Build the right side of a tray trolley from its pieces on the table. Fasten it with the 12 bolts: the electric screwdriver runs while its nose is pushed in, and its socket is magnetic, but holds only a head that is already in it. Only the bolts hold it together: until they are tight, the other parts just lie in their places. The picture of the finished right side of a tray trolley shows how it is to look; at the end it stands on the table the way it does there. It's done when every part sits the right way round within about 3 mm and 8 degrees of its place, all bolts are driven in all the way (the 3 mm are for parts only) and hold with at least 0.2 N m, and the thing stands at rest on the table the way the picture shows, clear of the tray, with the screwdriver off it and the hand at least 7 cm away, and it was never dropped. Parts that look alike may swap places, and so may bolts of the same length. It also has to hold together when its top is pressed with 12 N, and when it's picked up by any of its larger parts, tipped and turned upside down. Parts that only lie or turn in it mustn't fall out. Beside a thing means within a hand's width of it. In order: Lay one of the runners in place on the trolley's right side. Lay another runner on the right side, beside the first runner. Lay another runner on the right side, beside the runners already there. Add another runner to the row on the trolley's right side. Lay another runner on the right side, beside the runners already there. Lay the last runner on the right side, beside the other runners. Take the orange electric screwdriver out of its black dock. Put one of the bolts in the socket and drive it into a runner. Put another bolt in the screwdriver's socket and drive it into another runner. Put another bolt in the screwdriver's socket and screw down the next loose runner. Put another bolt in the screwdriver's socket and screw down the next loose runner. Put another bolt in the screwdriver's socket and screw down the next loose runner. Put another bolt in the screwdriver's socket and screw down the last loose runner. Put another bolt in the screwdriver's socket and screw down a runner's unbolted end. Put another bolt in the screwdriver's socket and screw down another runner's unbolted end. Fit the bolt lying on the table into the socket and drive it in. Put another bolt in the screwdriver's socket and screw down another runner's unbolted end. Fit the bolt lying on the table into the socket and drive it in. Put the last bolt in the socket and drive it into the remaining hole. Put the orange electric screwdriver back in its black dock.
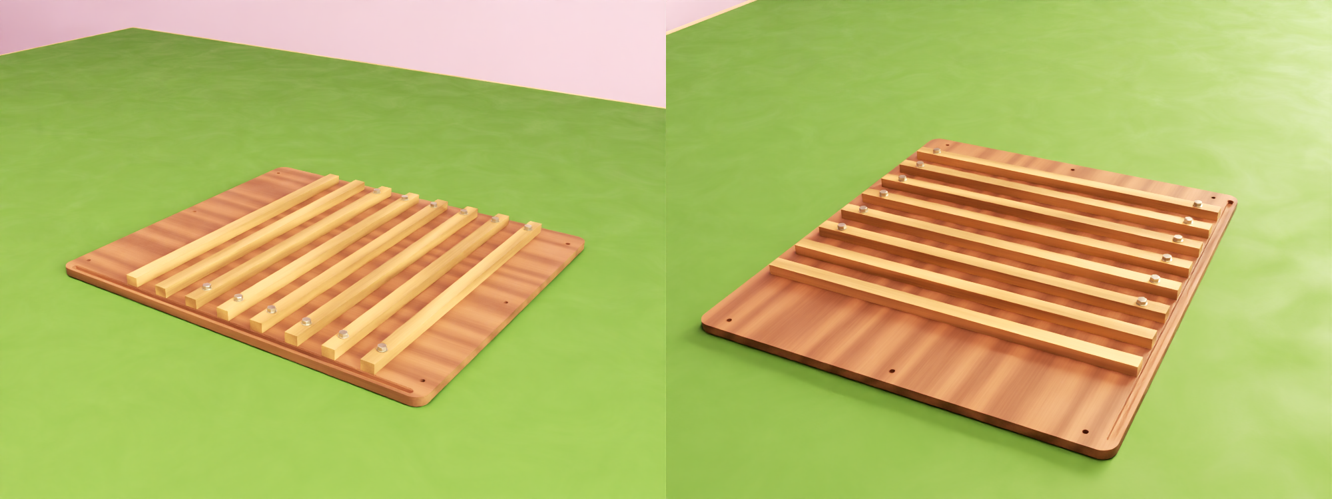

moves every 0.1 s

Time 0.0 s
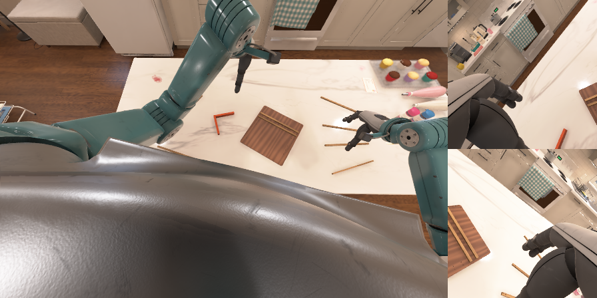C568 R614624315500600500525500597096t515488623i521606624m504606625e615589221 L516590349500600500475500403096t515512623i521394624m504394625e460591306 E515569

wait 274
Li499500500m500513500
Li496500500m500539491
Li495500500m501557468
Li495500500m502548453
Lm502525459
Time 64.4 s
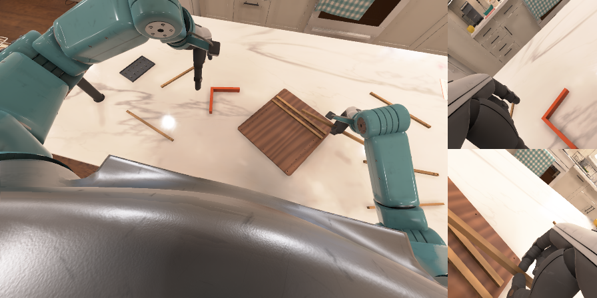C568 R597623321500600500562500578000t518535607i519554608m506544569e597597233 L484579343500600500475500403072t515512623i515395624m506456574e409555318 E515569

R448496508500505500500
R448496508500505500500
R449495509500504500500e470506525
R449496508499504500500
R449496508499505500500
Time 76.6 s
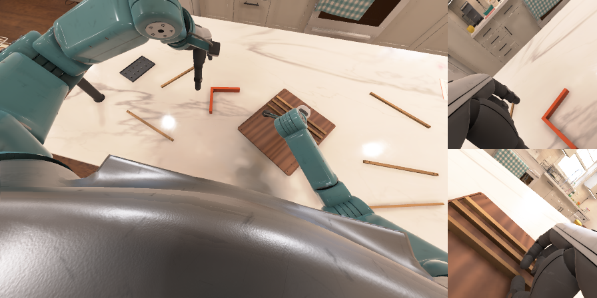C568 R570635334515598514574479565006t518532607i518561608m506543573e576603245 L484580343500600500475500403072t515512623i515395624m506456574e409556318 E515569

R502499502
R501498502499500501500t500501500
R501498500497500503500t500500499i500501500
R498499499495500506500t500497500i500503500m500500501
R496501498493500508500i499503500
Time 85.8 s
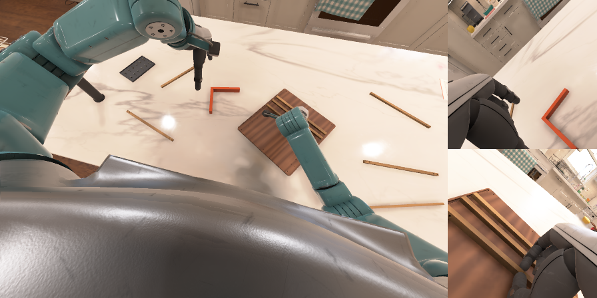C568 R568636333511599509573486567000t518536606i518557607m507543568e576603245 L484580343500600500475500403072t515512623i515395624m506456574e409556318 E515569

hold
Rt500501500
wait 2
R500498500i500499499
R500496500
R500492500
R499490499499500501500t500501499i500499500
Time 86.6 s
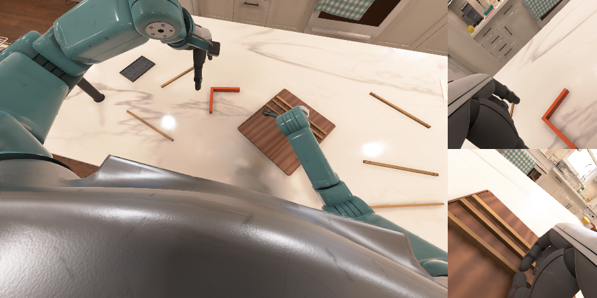C568 R567635333511599509573486567000t518537606i519556607m507543568e576603246 L484580343500600500475500403072t515512623i515395624m506456574e409556318 E515569

R498494499498500502500
R498501499497500503500
R501500500500500499500t500501500i500499500
R501499501502500498500
R500499500
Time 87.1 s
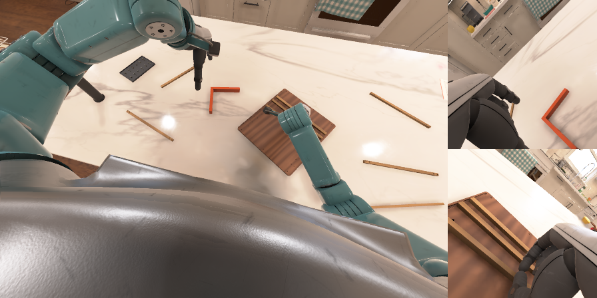C568 R567633332510599508573488567000t518538605i519556607m507543568e576603246 L484580343500600500475500403072t515512623i515395624m506456574e409556318 E515569

Ri500499500
hold
Rt500501500
hold
Ri500499500
hold
hold
Rt500501500
hold
Ri500499500
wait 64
Rt499500500i500501500m500500501
R499497501m500500502
R496495503498500502500t500499500
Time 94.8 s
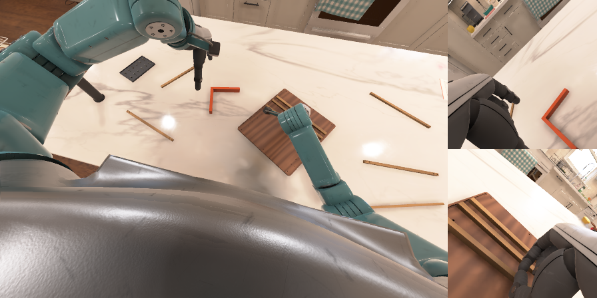C568 R567633332510599508573487567000t518540605i519554607m507543569e576603246 L484580343500600500475500403072t515512623i515395624m506456574e409556318 E515569

R490496507496500505500t500497501i500502500m500500502
R487498509494500506500t500495501i499504500m500500502
R488499509495500505500t500490501i499510500m500499503
R491499507496500504500t500492501m500500502
R495499504t500494501m500500502
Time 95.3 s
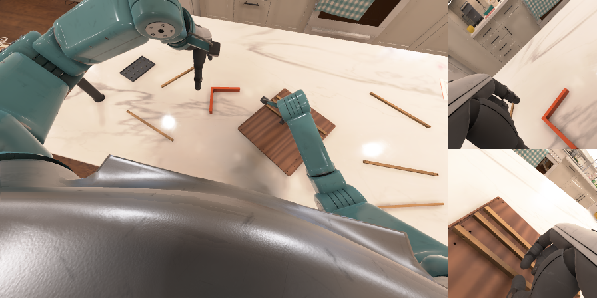C568 R562631336502600501574498568004t518533606i518561607m507543572e571601253 L484580343500600500475500403072t515512623i515395624m506456574e409556318 E515569

Rt500498500m500501502
hold
hold
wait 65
R502500498501500499500t500501500
R508500494503499497500m500500499
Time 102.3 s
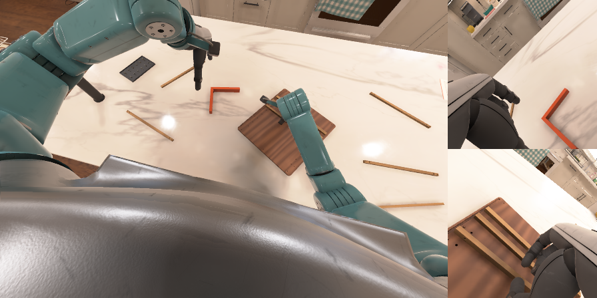C568 R561631336501600500574499568010t518530607i518565607m507544574e571601253 L484580343500600500475500403072t515512623i515395624m506456574e409556318 E515569

R513501491505498494500
R514504491507498493500m500500498
R512508492506499494500
R506511496
R501511499
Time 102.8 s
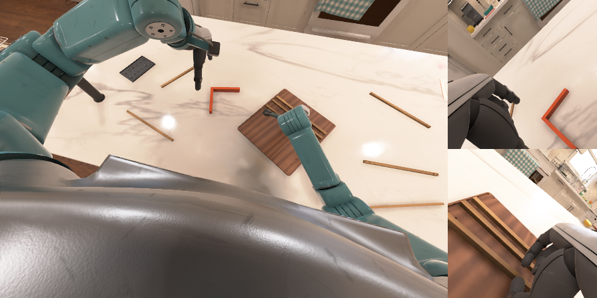C568 R567635333510599509571486569009t518531607i518565607m507544572e576603245 L484580344500600500475500403072t515512623i515395624m506456574e409556318 E515569

R500509500
R500505500
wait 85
Rt500501499i500498499
R501500500m500500498
R501499500m500500497
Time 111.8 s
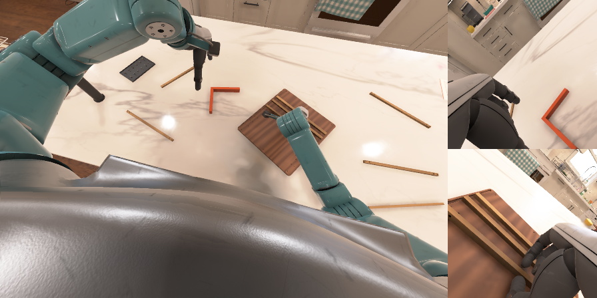C568 R568636333510599509571486569007t518531606i518563607m507544571e576603245 L484580343500600500475500403072t515512623i515395624m506456574e409556318 E515569

Rt500501500i500499500
Rm500500498
Rt500501500
Ri500499500
Rt500501500
hold
Rt500501500i500499500m500500499
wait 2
R500500501501499499500m500500501
R501499501503499497500
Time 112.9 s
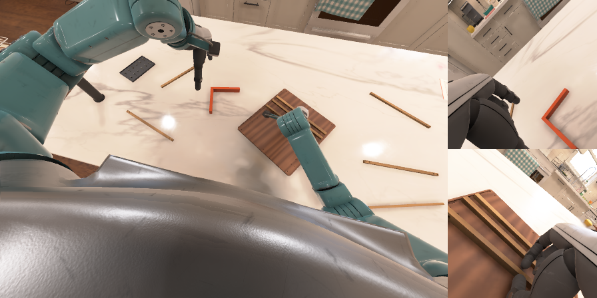C568 R568636333511599510571485569004t518534606i518561607m507544568e576603244 L484580343500600500475500403072t515512623i515395624m506456574e409556318 E515569

R501498501504500496500m500500502
R502498502503500497500t500499501i500500501m499500506
R502498503
R503498503m500499503
R502498503m500500501e504498504
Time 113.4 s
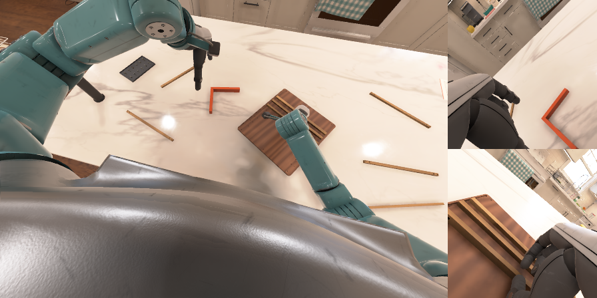C568 R569635334515598514570480569004t518533606i518562608m506543574e576603244 L484580343500600500475500403072t515512623i515395624m506456574e409556318 E515569

R502499502
R503499502
R502499501499501501500
R500498500497501503500
R499498500497500503500
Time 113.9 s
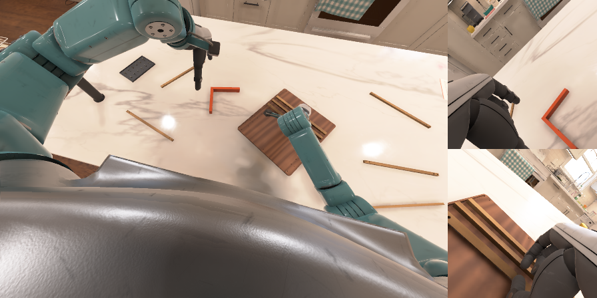C568 R570634335513598512571483568005t518533607i518562608m506543574e577602246 L484580343500600500475500403072t515512623i515395624m506456574e409555318 E515569

hold
hold
hold
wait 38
R499500500499500501500t500499500i500501500
R494496501497500503500
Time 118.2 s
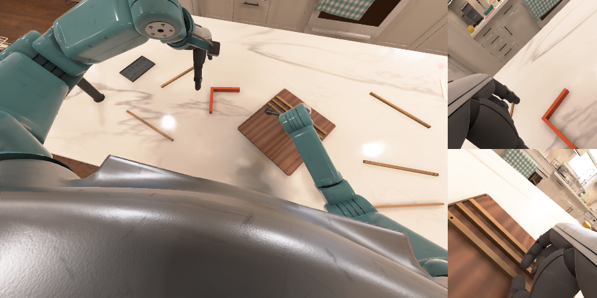C568 R569634335511599510571485569005t518533607i518562608m506543574e577602246 L484580343500600500475500403072t515512623i515395624m506456574e409555318 E515569

R487493502496500505500t500497500i500503500
R481493505494500507500t500497500
R480494506492500508500
R487496504495500505500
R495498501498500502500
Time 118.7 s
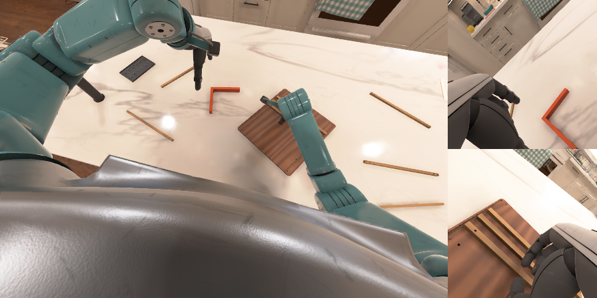C568 R561631336500600500572500570009t518530607i518565608m506543574e572601253 L484580343500600500475500403072t515512623i515395624m506456574e409555318 E515569

hold
hold
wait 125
Lt500499500i500504501
R501499500 L500502504500499500500t500494502i500512502
R502498499 L499504509500497500500t500489501i500517498
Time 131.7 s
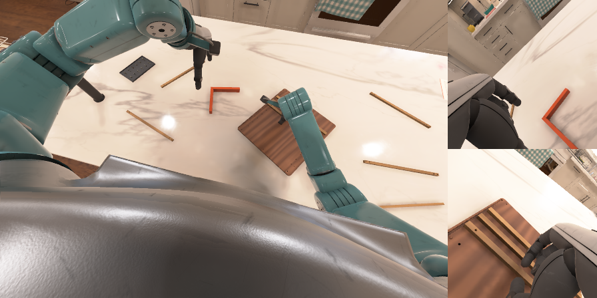C568 R561631336500600500572500570009t518530607i518565608m506543574e571601253 L484580345500600500476500403065t515509624i515403625m506456574e409556318 E515569

R506495496 L498508518500494500500t500486500i500514495
R512494491 L497512528500492500500t500488498i500511488
R522492485 L496517537500489500500t500491494i501511485
R532491479e526500480 L495522544500486500500t500490487i500505491
R538490474 L494524548501484500500t500489484i500503493
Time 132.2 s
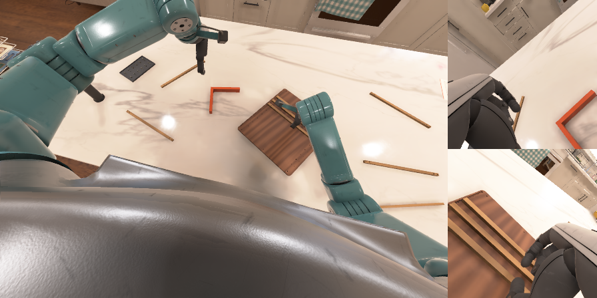C568 R572627328500600500572500570009t518530607i518565608m506543574e579601247 L482589363500600499496499400036t516490616i516421610m506456574e412558318 E515569

R542491470 L493525548501483500500t499495491i500501498
R544491468 L491525545501482500500t500495494
R544491469 L490525542501482500500t500498500i501502499m500500499e519503505
R544491469 L489525538501482500500i500502499m500500497
R544491469e530485463 L487525534501482500500t500498499i500503499
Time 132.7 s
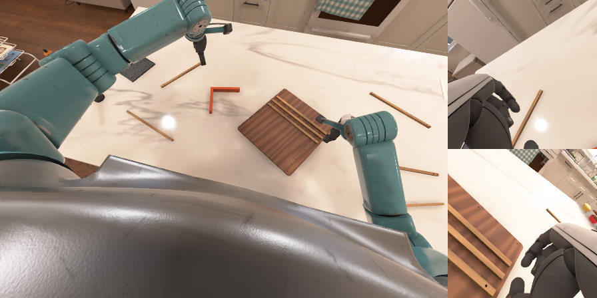C568 R593622313500600500572500570010t518530607i518565608m506543574e595598229 L477601384500600499525499403029t516484609i516423607m506456573e422561321 E515569

R544491469 L485528530501481500500i500502500m500500497
R545491470 L483530527502480500500i500501500m500500497
R544491470 L483529522501480500500i500501500m500500497
R543491470 L483526518501482500500t500498499i500502500
R540491472 L486520513501486500500
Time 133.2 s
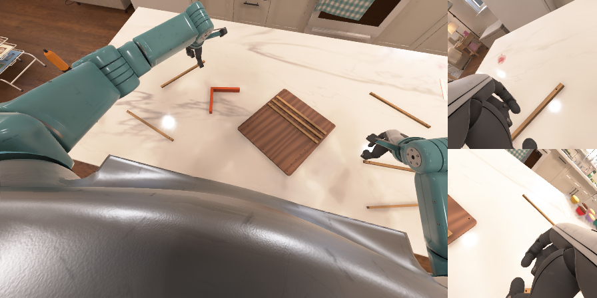C568 R619617295500600500572500570010t518530607i518565608m506543574e607588209 L467617398500600499559499420025t516481607i516426607m506456569e434564322 E515569

R535492476 L490514508501490500500t501498499i500502500
R526494482 L495508504501494500500i500502500
R517497488 Lt501499500
R509499493 Lt500499500
Lt500499500i500501500
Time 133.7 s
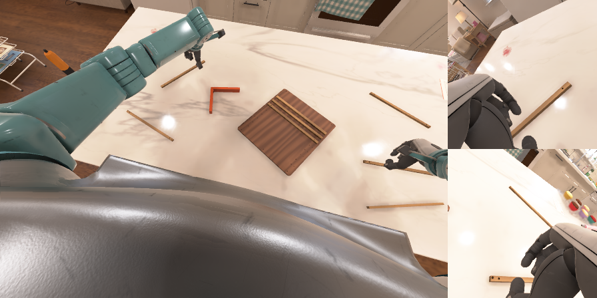C568 R630615288500600500572500570010t518530607i518565608m506543574e609583199 L466620400500600500565500424022t516479606i517429607m506456569e438564322 E515569

Lt500498500i500502500
hold
Lt500498500i500502500
Li500502500
Lt500498500
hold
Lt500498500i500501500
Lt501498500i500502500
hold
hold
Lt500498500i500502500
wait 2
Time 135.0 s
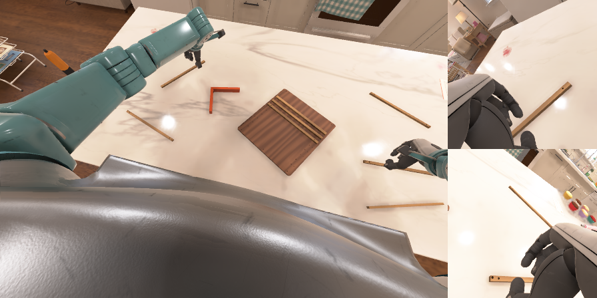C568 R629615288500600500572500570010t518530607i518565608m506543574e609583199 L466620400500600500565500424013t517474606i517434607m506456569e438564322 E515569

Lt500498500i500501500
Li500501500
Lt500498499i500501500
Li500502500
hold
Lt500499500i500502500
hold
Lt501499500
Lt501498500i500502500
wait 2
Lt500500501i500499501m500500506
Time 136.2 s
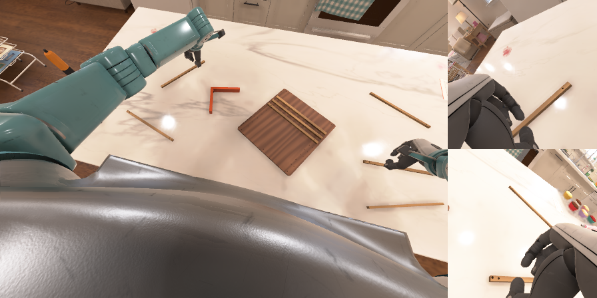C568 R629615288500600500572500570010t518530607i518565608m506543574e609583199 L466620400500600500565500424005t518468606i518439607m506456569e438564322 E515569

hold
Li500499500
hold
hold
L498502501
L493506502
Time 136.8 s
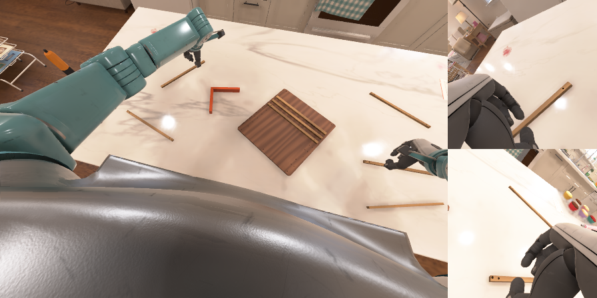C568 R629615288500600500572500570010t518530607i518565608m506543574e609583199 L465620400500600500565500424006t518468607i518438608m506457574e438564322 E515569

L486511504i500499500
L478518507
L473524509t500501500
L473526508
L477524507
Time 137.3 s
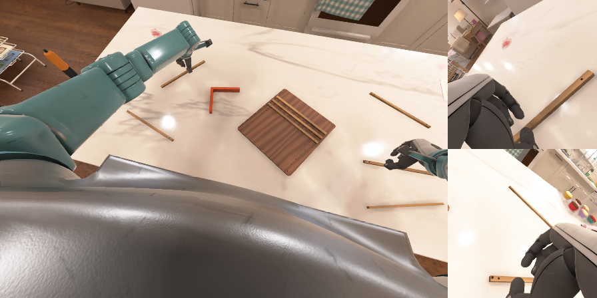C568 R629615288500600500572500570010t518530607i518565608m506543574e609583199 L453632404500600500565500424007t518469607i518437608m506456574e437566320 E515569

L485521505501499500500
L493517502
L497512501
L499508500
L500504500
